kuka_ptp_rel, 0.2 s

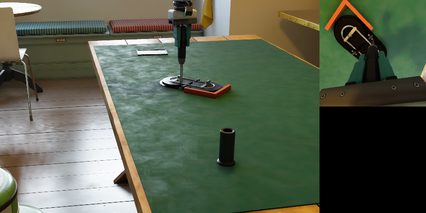R joints -70 76 115 115 114 73 26, 756 136 180, 0 -1 -100, -98 -20 0, 28. Torso joints 573. Base. Camera 331 -1610 578, 18 92 -34, 98 -19 0

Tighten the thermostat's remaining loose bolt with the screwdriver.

PTP_REL {A1 -0.03, A2 0.60, A3 -0.02, A4 0.17, A5 -0.51, A6 -0.22, A7 2.25}
GRIP(0.0)
